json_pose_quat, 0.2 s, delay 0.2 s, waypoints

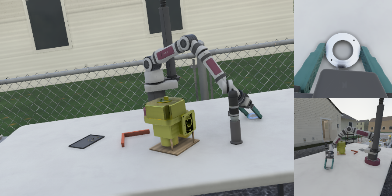R 283 435 776, -41 56 -72, 81 59 -1, 63. Camera 1689 -28 1258, -97 -2 -23, 2 99 -14
{"arm": {"position": [0.283, 0.435, 0.776], "rotation": [0.333, -0.423, -0.826, -0.166], "gripper": 0.063}}

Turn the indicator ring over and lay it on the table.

{"arm": {"position": [0.284, 0.434, 0.776], "rotation": [0.362, -0.417, -0.814, -0.182], "gripper": 0.061}}
